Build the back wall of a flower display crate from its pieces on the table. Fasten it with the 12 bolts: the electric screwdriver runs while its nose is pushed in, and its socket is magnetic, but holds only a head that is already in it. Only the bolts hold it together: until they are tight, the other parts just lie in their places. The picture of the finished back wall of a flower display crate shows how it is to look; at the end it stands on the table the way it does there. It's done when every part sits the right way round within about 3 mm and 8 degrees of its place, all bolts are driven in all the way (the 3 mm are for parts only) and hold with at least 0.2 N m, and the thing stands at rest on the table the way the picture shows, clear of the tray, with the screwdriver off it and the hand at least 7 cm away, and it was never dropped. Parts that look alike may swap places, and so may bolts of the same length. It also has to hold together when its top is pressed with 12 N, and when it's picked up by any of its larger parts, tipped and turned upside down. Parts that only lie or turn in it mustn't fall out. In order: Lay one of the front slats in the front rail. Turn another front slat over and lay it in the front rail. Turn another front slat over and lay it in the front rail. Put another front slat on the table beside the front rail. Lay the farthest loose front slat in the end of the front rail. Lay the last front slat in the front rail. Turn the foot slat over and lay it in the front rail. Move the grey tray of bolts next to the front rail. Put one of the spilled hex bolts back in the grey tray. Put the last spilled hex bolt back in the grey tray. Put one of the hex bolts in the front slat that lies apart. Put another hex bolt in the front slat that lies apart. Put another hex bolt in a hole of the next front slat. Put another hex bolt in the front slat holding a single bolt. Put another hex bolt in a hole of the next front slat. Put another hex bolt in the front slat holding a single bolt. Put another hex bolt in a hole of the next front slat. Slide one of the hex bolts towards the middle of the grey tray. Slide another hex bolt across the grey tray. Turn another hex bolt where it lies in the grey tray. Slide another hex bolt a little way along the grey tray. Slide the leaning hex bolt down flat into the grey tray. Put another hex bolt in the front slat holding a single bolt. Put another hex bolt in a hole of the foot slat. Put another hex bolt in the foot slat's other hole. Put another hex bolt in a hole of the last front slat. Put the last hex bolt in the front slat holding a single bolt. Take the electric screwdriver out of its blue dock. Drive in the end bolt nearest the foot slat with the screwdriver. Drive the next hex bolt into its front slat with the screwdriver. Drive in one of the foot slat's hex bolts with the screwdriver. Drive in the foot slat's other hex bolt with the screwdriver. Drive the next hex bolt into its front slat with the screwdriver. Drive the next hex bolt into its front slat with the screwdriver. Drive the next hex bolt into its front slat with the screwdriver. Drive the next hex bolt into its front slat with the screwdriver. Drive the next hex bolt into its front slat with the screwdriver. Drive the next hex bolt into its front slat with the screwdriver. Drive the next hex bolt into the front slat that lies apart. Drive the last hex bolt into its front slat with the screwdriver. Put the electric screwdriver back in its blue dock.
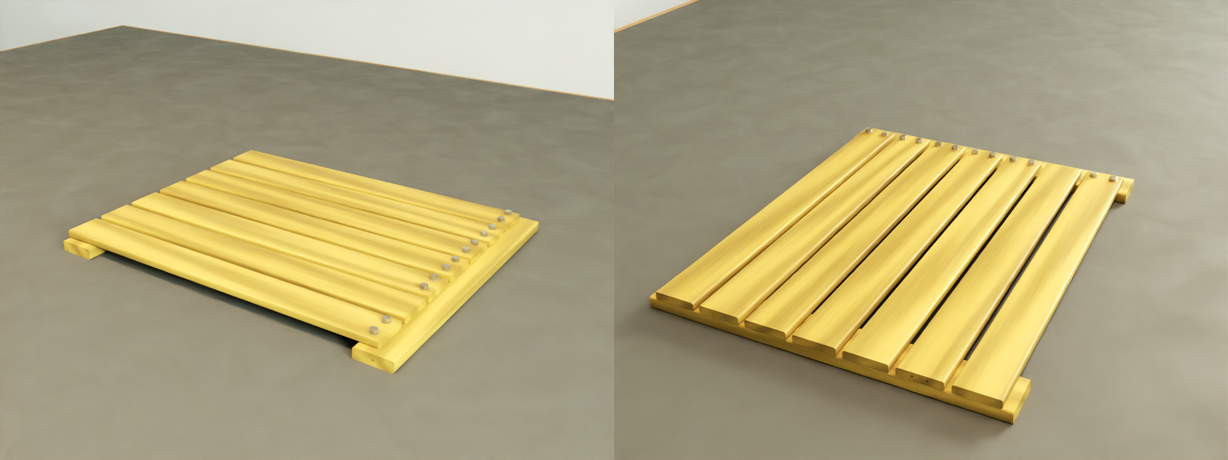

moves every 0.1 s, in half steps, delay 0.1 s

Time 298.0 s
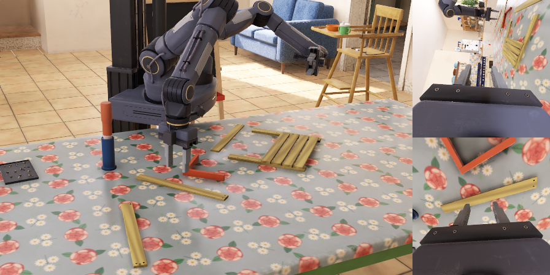C521 R483657597499600500574500432052e512548650 L604616757467501406499600501046e562576840

R528500486498574499500
R526504485498574499500e534538508
R526506485500572500500
R526508485500572500500
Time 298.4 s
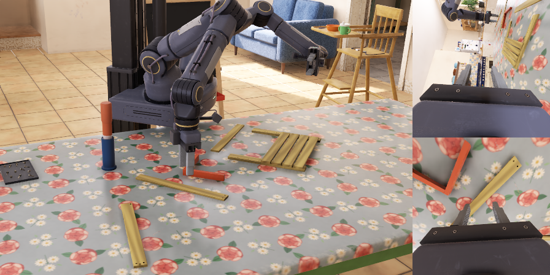C521 R490657594499600500529500404052e519555652 L604616757467501406500600501046e562576840

R528508486498570499500
R527510487498566499500
R523516489500558500500e520536500
R515522489500546500500
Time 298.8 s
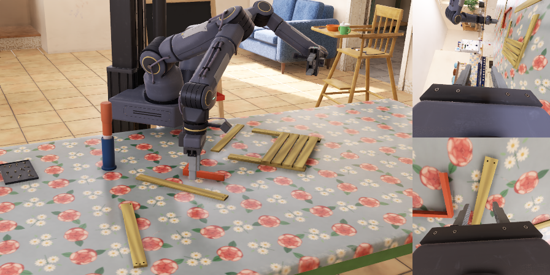C521 R496659591499600500479500402052e523562653 L604616757467501406499600501046e562576840

R508526496500528500500
R503524500498516499500
R502518501
R499512502
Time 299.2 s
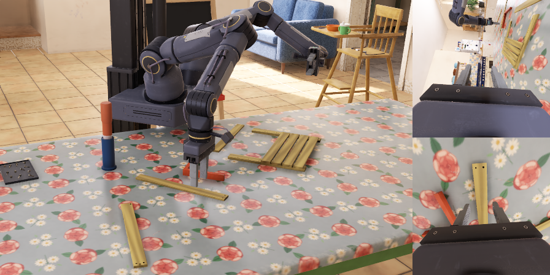C521 R498664589499600500457500410052e526567652 L604616757467501406499600501046e562576840

hold
hold
hold
hold
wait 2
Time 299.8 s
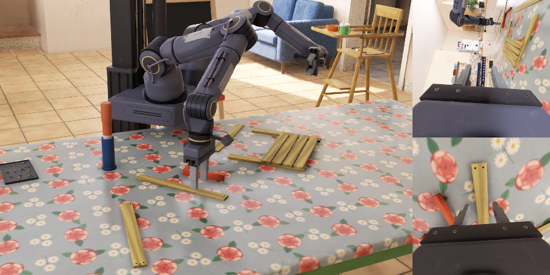C521 R498666590499600500456499410052e526568651 L604616757467501406499600501046e562576840

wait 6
R500500500500500500490
R500502500
R497506500
R496512499501502498500
R497520498
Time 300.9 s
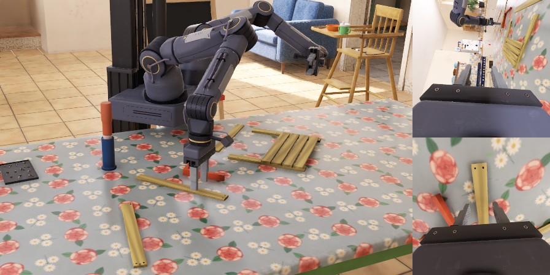C521 R498667589499600500456499410048e526568651 L604616757467501406499600501046e562576840

R500522497
R500518497
R498510499e504514498
R497506500
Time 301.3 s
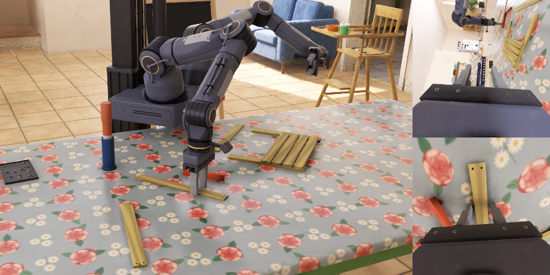C521 R498671589500600500455500411042e525571649 L604616757467501406499600501046e562576840

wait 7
R499498502
hold
hold
R500498500
hold
hold
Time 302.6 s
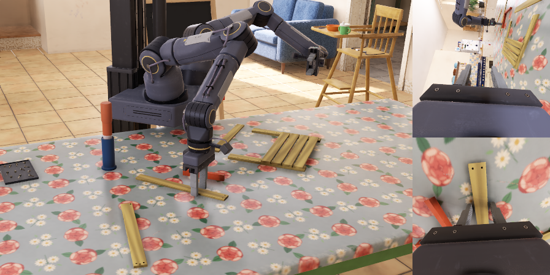C521 R498672589500600500455500411042e526572649 L604616757467501406499600501046e562576840

hold
R497500500500500500479
hold
hold
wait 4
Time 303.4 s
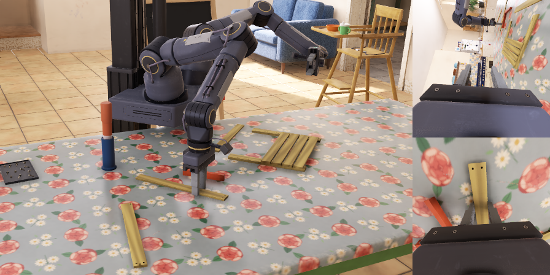C521 R498672589500600500455500410030e526572649 L604616757467501406499600501046e562576840

R500492500
R502482501
R500466500
R497450500
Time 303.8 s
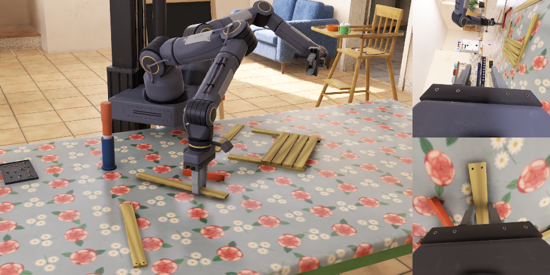C521 R499669589500600500455500411030e526571650 L604616757467501406499600501046e562576840

R497450500
R500460500
R500478500
hold
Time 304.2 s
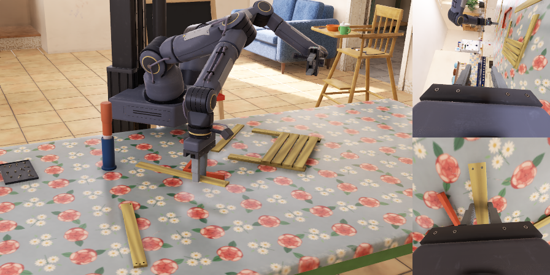C521 R499660589500600500455500411030e525565652 L604616757467501406499600501046e562576840

hold
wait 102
R500496507500496500500e507502508
R504492518500492500500
R512488534500486500500
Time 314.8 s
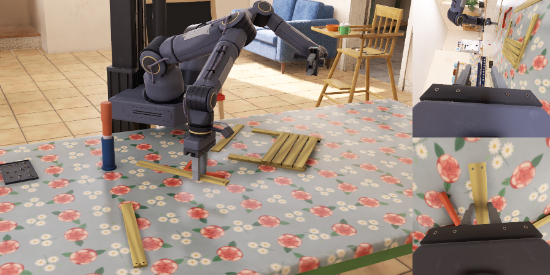C521 R499660589500600500456500410030e525565653 L604616757467501406499600501046e562576840

R520482547500480500500
R528478567500470500500
R533476584500464500500e516458576
R538474590502462501500
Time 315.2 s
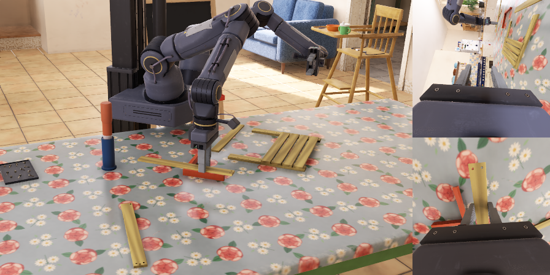C521 R503657599500600500470500405030e527558662 L604616757467501406499600501046e562576840

R539472588502462501500
R538474587502460501500
R537476589501458498500e493462587
R537482592501458498500
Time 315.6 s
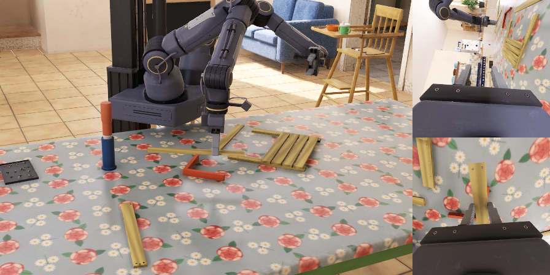C521 R511651618499600500498500400030e529548680 L604616757467501406499600501046e562576840

R539486596502458501500
R539494596502460501500
R541498597502458501500e483482587
R541502597500458500500
